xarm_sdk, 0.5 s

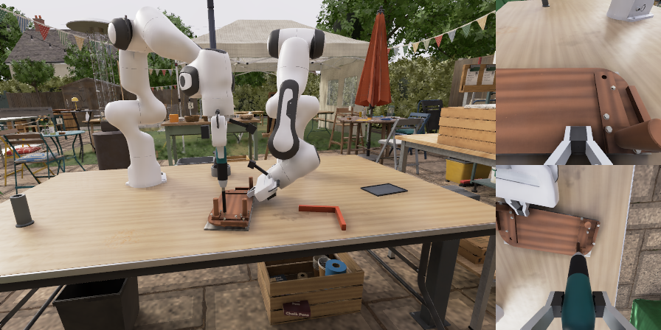R 543 -12 228, 0 1 -100, 100 -7 0, 31. L 395 94 34, -21 -83 -52, -97 24 -1, 0. Camera 1301 -38 380, -96 13 -25, 14 99 -3
right.set_servo_cartesian([542.6, -12.4, 228.0, 179.8, -0.5, 86.3])
right.set_gripper_position(332)
left.set_servo_cartesian([394.9, 94.2, 34.5, -179.4, -58.4, -104.6])
left.set_gripper_position(0)

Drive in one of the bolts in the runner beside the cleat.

right.set_servo_cartesian([544.5, -10.7, 228.6, 179.8, -0.5, 86.2])
right.set_gripper_position(229)
left.set_servo_cartesian([393.2, 94.3, 28.6, -179.9, -58.0, -104.2])
left.set_gripper_position(1)
